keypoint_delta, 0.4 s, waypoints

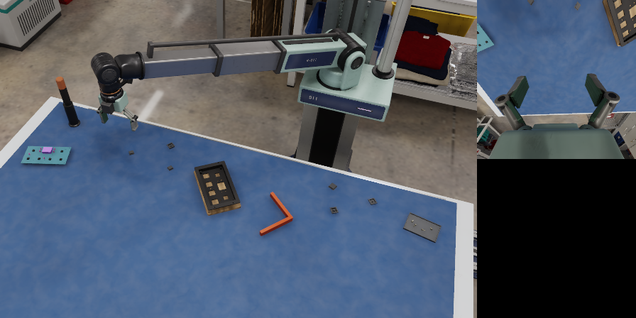R -369 1072 1094, 1 100 0, 95 -1 -32, 96. Base. Camera 1390, 1 75 66, 100 -1 0

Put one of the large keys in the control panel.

R505512508526500494473501507
